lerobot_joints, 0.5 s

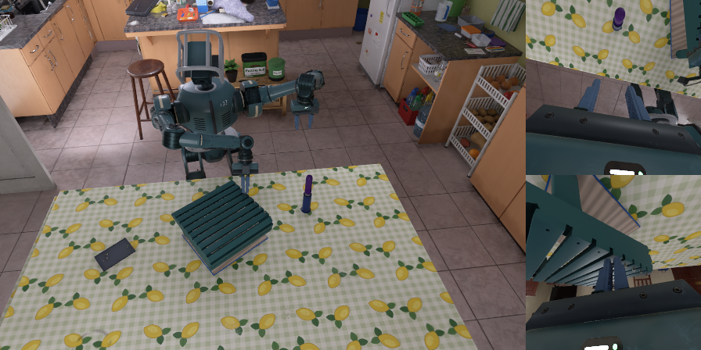R joints 106 -3 -107 92 -109 87 -73, 484 55 194, 57 -20 -79, 20 97 -10, 5. L joints 136 63 -103 97 -66 115 26, 388 352 404, 0 0 -100, -18 -98 0, 46. Torso joints 352. Base. Camera 1496 -163 1283, -69 20 -70, 30 95 -2
{"right_j1.pos": 106.0, "right_j2.pos": -3.3, "right_j3.pos": -107.2, "right_j4.pos": 92.2, "right_j5.pos": -108.7, "right_j6.pos": 87.1, "right_j7.pos": -73.1, "right_grip.pos": 5, "left_j1.pos": 135.8, "left_j2.pos": 63.3, "left_j3.pos": -103.0, "left_j4.pos": 96.8, "left_j5.pos": -65.6, "left_j6.pos": 115.2, "left_j7.pos": 26.2, "left_grip.pos": 42, "t1.pos": 352.4, "forward.pos": 0.0, "left.pos": 0.0, "turn_left.pos": 0.0}

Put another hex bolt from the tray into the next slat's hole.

{"right_j1.pos": 105.7, "right_j2.pos": -4.0, "right_j3.pos": -107.6, "right_j4.pos": 91.7, "right_j5.pos": -109.2, "right_j6.pos": 86.9, "right_j7.pos": -72.8, "right_grip.pos": 0, "left_j1.pos": 135.8, "left_j2.pos": 63.3, "left_j3.pos": -103.0, "left_j4.pos": 96.8, "left_j5.pos": -65.6, "left_j6.pos": 115.2, "left_j7.pos": 26.1, "left_grip.pos": 42, "t1.pos": 352.4, "forward.pos": 0.3, "left.pos": 0.2, "turn_left.pos": 0.0}
